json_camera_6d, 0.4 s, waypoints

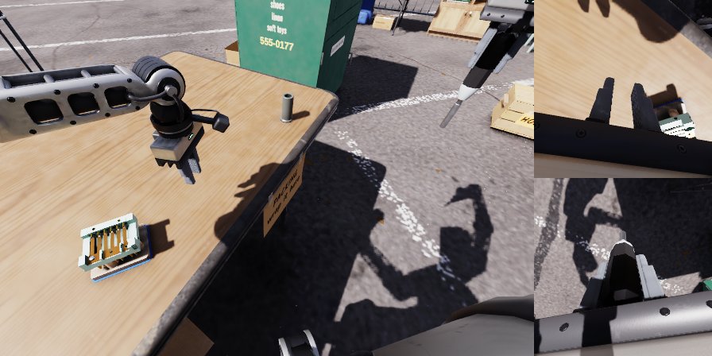R 450 -235 468, 1 66 75, -84 -41 36, 33. L -166 -10 507, 0 66 75, -20 73 -65, 23. Base. Head -15 49. Camera 499, 0 -66 -76
{"right": {"position": [0.450, -0.235, 0.468], "rotation": [-0.545, 0.634, -0.549, -0.838, -0.408, 0.362], "gripper": 0.033}, "left": {"position": [-0.166, -0.010, 0.507], "rotation": [0.979, 0.150, -0.138, -0.204, 0.732, -0.650], "gripper": 0.023}, "base": [0.000, 0.000, 0.000], "head": [-0.263, 0.855]}

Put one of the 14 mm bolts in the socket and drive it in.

{"right": {"position": [0.456, -0.232, 0.462], "rotation": [-0.543, 0.635, -0.549, -0.839, -0.407, 0.360], "gripper": 0.000}, "left": {"position": [-0.162, -0.010, 0.507], "rotation": [0.976, 0.161, -0.143, -0.216, 0.736, -0.642], "gripper": 0.023}, "base": [0.000, 0.000, 0.238], "head": [-0.260, 0.856]}
